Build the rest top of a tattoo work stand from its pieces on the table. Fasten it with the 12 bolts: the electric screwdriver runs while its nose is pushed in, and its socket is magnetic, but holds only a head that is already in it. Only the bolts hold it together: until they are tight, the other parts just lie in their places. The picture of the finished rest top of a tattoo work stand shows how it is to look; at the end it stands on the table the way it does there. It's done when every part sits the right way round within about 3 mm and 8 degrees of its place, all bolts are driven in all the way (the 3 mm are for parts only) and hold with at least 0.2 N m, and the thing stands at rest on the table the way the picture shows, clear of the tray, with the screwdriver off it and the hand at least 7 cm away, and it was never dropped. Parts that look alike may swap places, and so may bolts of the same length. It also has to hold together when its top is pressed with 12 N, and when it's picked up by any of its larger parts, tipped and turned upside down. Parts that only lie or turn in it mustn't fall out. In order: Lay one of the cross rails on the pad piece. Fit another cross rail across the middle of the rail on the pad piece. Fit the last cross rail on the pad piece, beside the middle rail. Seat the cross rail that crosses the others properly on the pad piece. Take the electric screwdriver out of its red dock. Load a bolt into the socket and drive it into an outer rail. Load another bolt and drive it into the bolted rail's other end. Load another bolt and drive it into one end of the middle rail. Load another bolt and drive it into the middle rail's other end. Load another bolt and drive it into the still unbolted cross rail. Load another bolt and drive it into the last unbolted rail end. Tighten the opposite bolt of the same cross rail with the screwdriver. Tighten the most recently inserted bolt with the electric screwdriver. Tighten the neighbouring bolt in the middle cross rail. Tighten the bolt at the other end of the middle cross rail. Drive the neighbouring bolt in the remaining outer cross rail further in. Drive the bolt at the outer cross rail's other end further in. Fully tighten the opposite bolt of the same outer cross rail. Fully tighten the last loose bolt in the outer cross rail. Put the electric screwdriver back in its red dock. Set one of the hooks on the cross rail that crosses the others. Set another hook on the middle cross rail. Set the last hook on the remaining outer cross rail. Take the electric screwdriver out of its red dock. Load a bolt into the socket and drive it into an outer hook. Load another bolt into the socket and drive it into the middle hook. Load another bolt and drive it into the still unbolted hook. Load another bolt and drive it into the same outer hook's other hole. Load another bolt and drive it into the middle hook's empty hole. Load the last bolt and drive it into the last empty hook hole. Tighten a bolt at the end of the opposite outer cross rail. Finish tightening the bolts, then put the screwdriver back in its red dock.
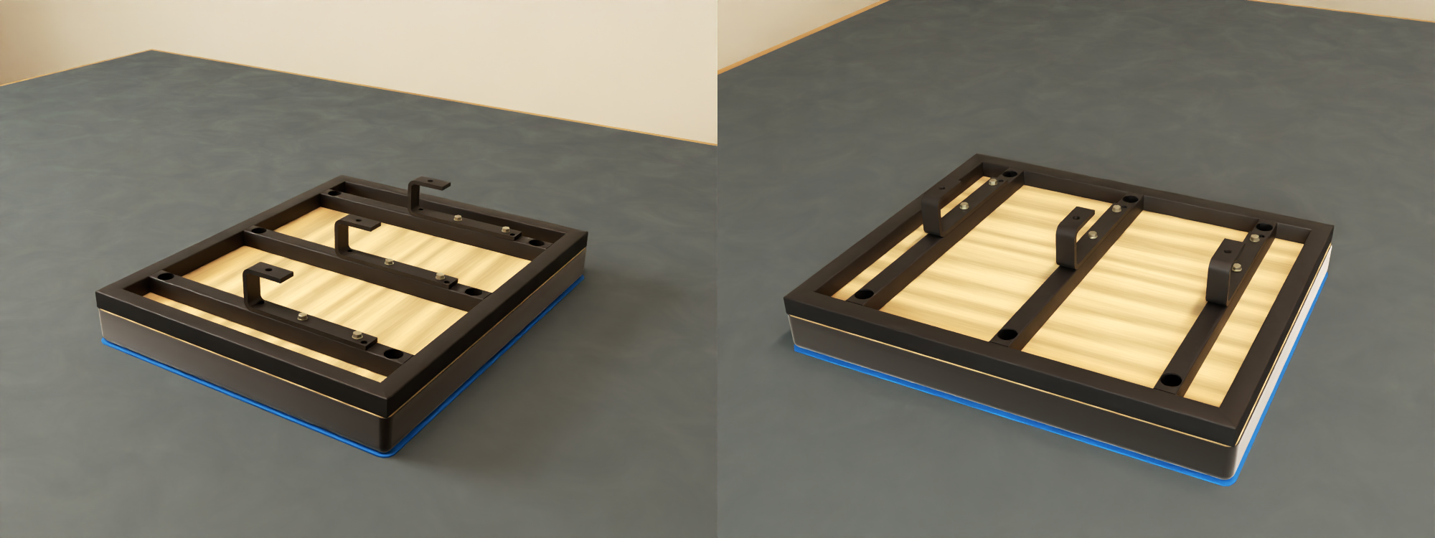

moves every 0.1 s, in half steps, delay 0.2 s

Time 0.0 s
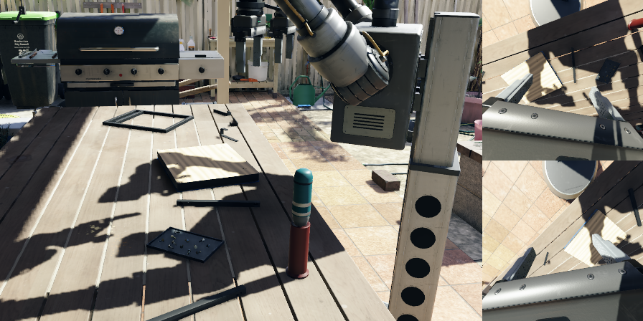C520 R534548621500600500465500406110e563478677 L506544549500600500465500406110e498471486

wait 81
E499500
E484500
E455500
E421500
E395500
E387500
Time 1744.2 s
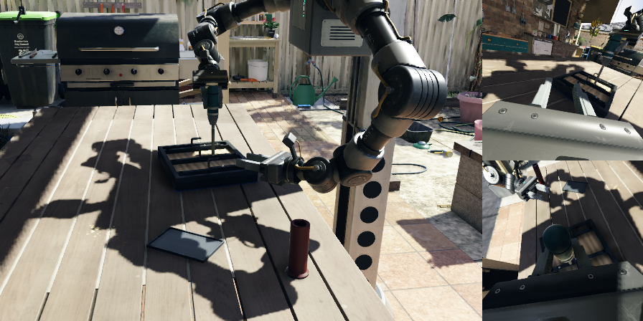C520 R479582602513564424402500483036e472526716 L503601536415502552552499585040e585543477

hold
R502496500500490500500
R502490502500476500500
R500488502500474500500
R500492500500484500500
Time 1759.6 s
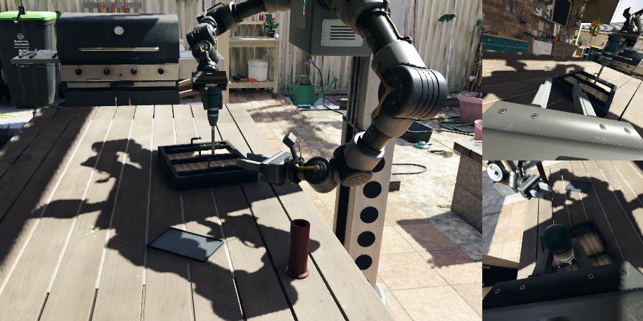C520 R480583602516563424402500479036e472526716 L502601536415502552552499585040e585543477

hold
hold
hold
hold
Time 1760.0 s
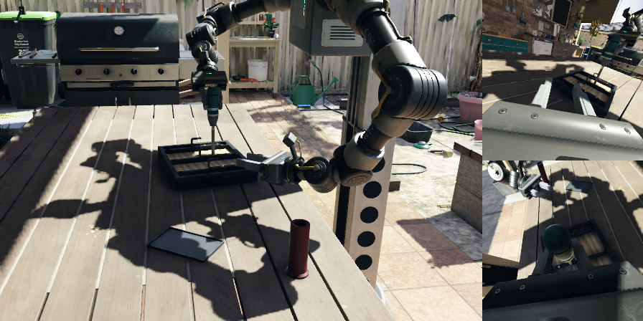C520 R480583602517563424402500478036e472526716 L503601536415502552552499585040e585543477

R500496500500502500500
R500490500500506500500
R500488500
hold
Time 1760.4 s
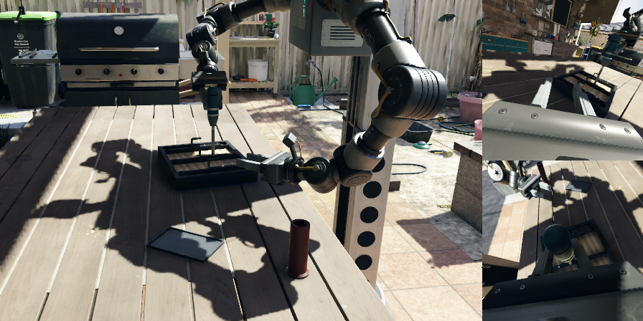C520 R480583602516563424402500479036e472527716 L503601536415502552552499585040e585543477

hold
hold
hold
hold
hold
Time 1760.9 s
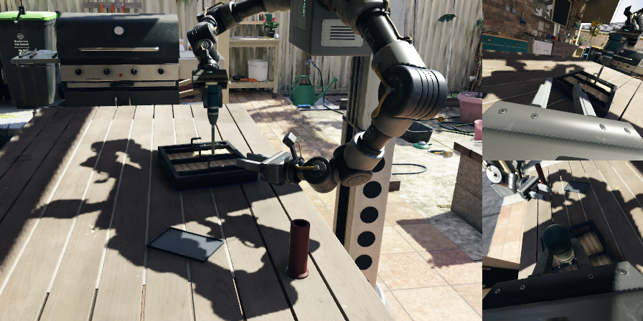C520 R479582602515563424402500480036e472526716 L503601536415502552552499585040e585543477

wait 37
R500502500
R500504500
R500506500
R500504500
hold
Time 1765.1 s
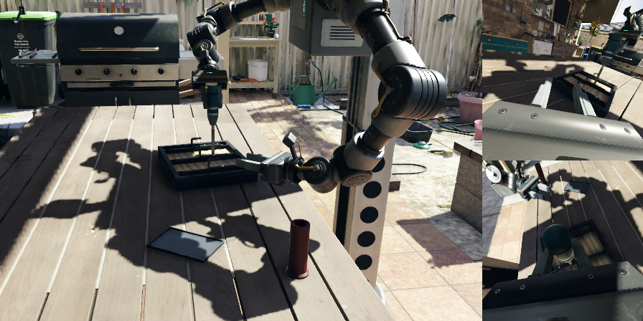C520 R479582602515563424402500480036e472526716 L503601536415502552552499585040e585543477

hold
hold
hold
hold
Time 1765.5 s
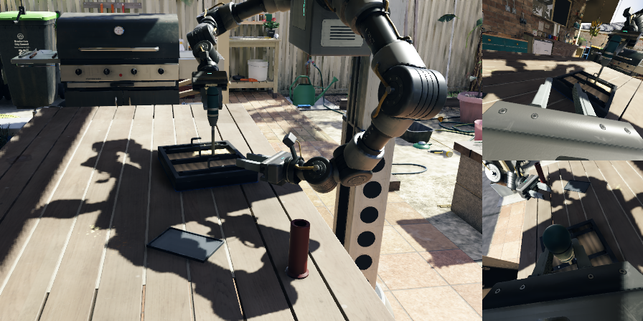C520 R479583602515563424402500480036e472527716 L503601536415502552552499585040e585543477

hold
hold
hold
hold
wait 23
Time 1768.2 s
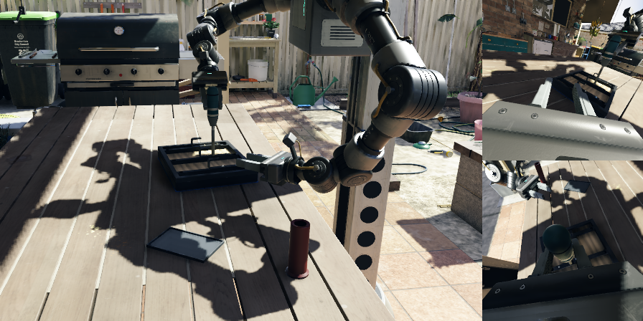C520 R479583602515563424402500480036e472527716 L503601536415502552552499585040e585543477

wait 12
R500500500
R500506502
R500512502498502502500
R500506502
R500496500
R498500500500500500500
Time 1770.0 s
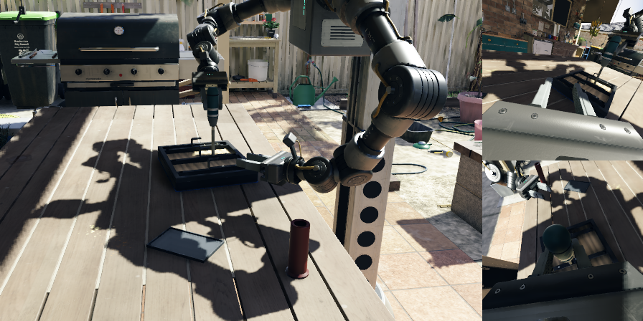C520 R480584602515563424402500481036e472527716 L503601536415502552552499585040e585543477

R500504500500500500500
R500504500
hold
hold
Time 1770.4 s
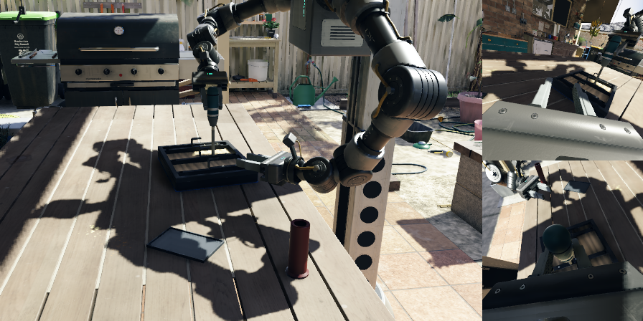C520 R480583602515563424402500480036e472527716 L503601536415502552552499585040e585543477

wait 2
R500500500500502500500
R500496498
R500496498502502500500
R500496498
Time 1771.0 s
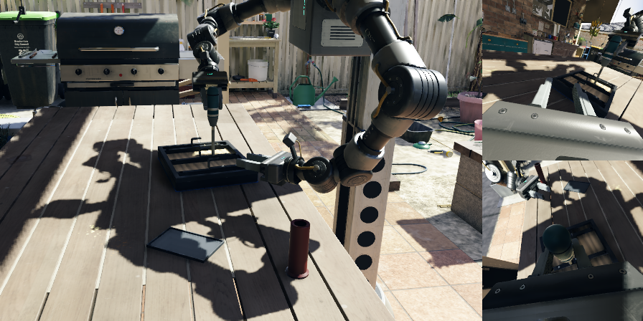C520 R480583602515563424402500481036e472527716 L503601536415502552552499585040e585543477

hold
hold
hold
hold
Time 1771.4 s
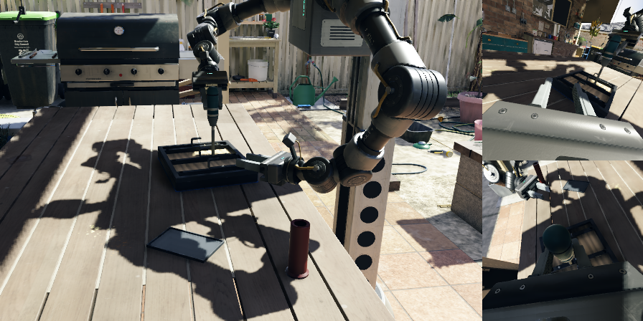C520 R479583602514564424402500482036e472527716 L502601536415502552552499585040e585543477

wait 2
R500502500
R500510500500502500500
R500508502
R500500502498504500500
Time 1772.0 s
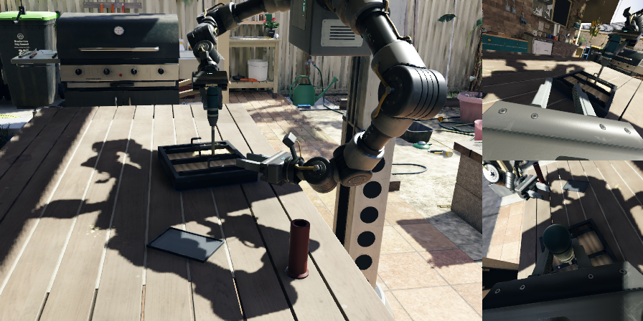C520 R479583602514564424402500482036e472527715 L503601536415502552552499585040e585543477

R500496500
R500498500
hold
hold
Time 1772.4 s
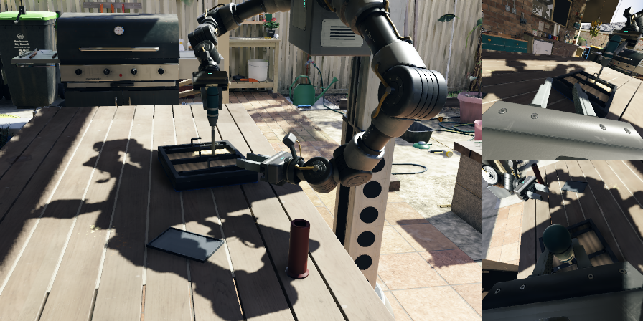C520 R479583602513564424401500484036e472527716 L503601536415502552552499585040e585543477

R500498500500502502500
hold
hold
hold
hold
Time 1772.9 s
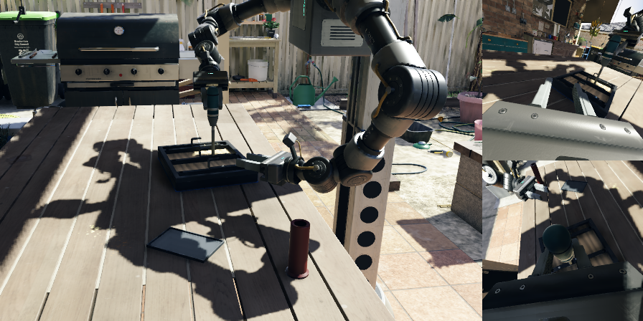C520 R479583602512564424401500484036e472527716 L503601536415502552552499585040e585543477

R500502502
R500508502498502502500
R500506504
R498498502
R498494500500502500500
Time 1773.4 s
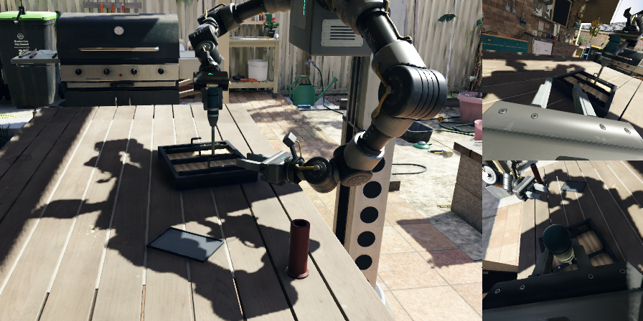C520 R480583602512563424401500485036e472528716 L503601536415502552552499585040e585543477

R498496500
R500496500500502502500
hold
hold
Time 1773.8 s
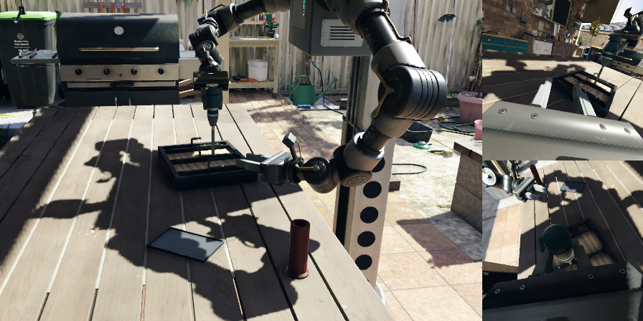C520 R479583602511563423401500486036e473528717 L502601536415502552552499585040e585543477

hold
hold
hold
R498502502
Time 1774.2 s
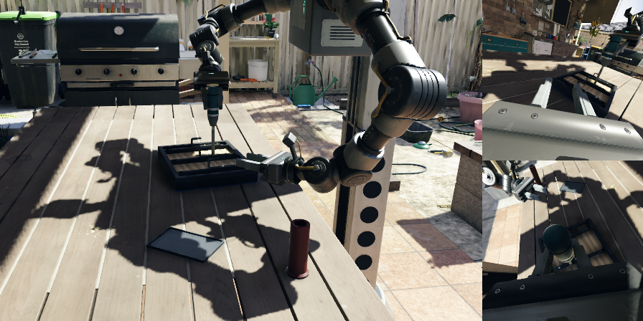C520 R479583602511563423401500486036e473528717 L502601536415502552552499585040e585543477

R500508502500502500500
R500506502
R500498500500502502500
R500494500500502500500
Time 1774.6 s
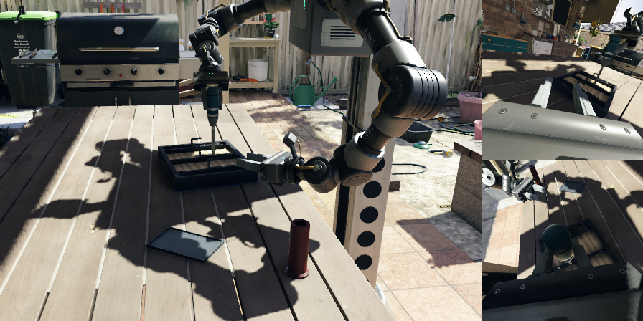C520 R479583602510563423401500487036e473528717 L503601536415502552552499585040e585543477

hold
R500496500500502502500
hold
hold
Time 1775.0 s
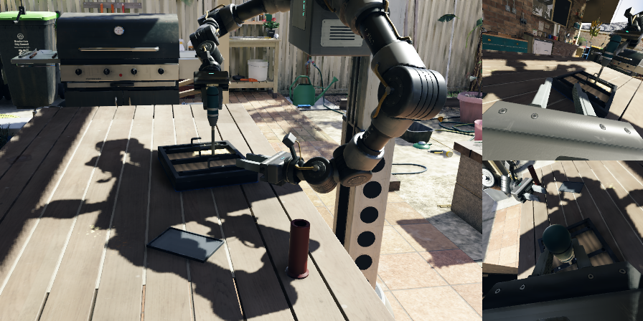C520 R479583602510563423401500488036e473528717 L502601536415502552552499585040e585543477

hold
hold
hold
hold
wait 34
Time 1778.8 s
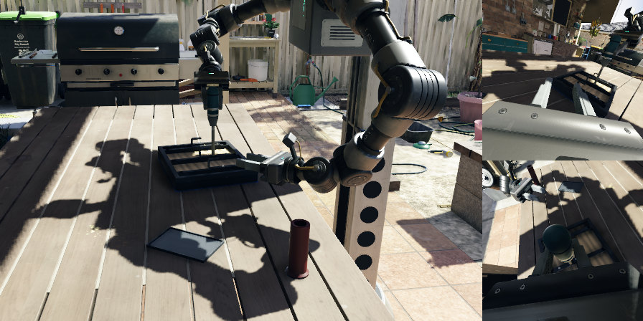C520 R479583602509564423401500488036e473528717 L503601536415502552552499585040e585543477

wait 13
R498496502498502500500
R498498502498510500500
R498500500500516502500
R500500500500520502500
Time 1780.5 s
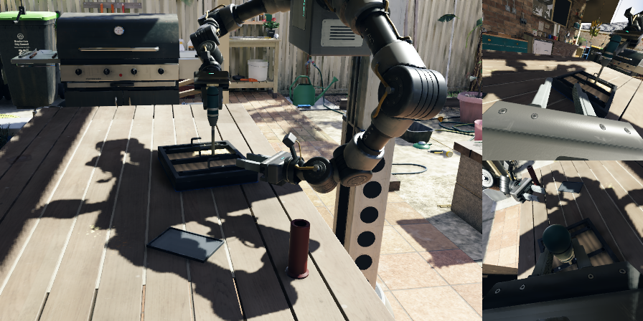C520 R479583602508563423400501491036e473529717 L503601536415502552552499585040e585543477

R498500502500518502500
R498500502498512502500
hold
hold
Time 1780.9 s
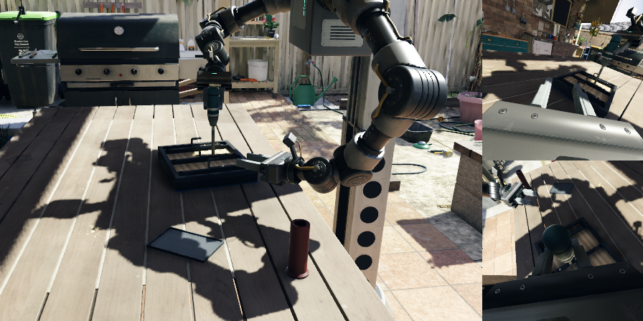C520 R479583602498563423400500502036e475531718 L503601536415502552552499585040e585543477

hold
hold
hold
hold
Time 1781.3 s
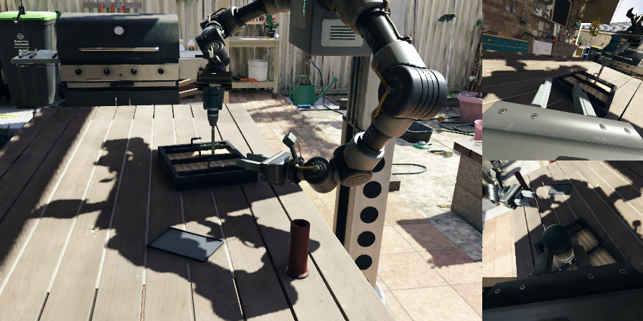C520 R479583602498563423400500502036e475532718 L503601536415502552552499585040e585543477

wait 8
R500500500500498502500
R500500500500490502500
R500500500500484500500
R500500500500480500500
R502500500500480502500
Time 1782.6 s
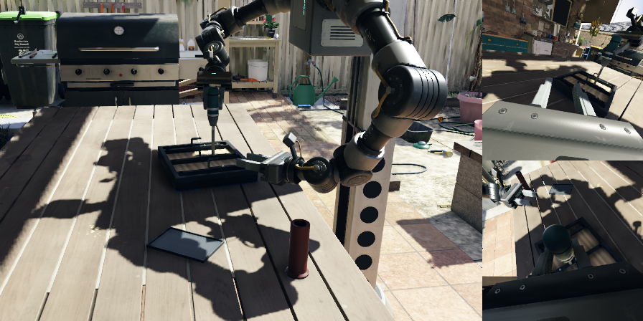C520 R479583602501563422400500498036e474531718 L503601536415502552552499585040e585543477

R502500500500480502500
R502500500500480502500
R502500500500480502500
R502500500500482502500
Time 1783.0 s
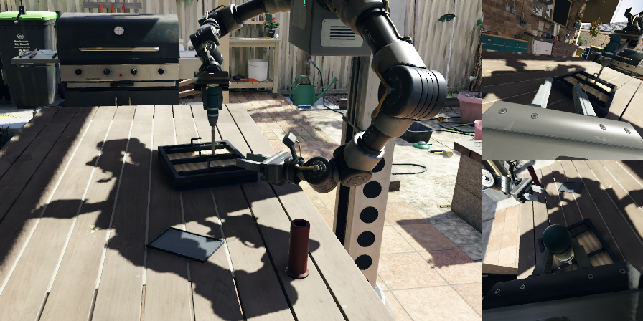C520 R479583602512563423401500485036e473528716 L503601536415502552552499585040e585543477

R500500500
R500500500500496500500
hold
hold
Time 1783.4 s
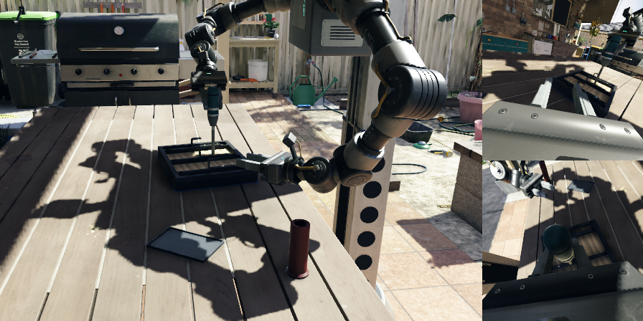C520 R480583602519563425403500475036e471527715 L503601536415502552552499585040e585543477

hold
hold
hold
hold
